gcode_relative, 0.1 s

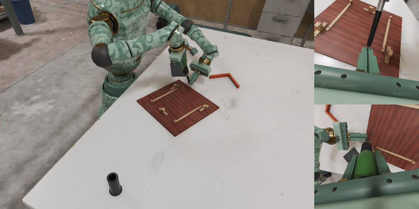R 529 -197 218, 12 43 -90, 2 -90 -43, 36. L 555 -110 59, -23 -82 -53, -96 26 0, 2. Base. Camera 815 -1074 792, -32 66 -68, 90 44 0

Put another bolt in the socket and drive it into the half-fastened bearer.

T1 G91 G1 X0.3 Y1.5 Z-2.8 A0.0 B0.0 C0.0 S0.8
T2 G91 G1 X0.0 Y0.0 Z0.0 A0.0 B0.0 C0.0 S0.0
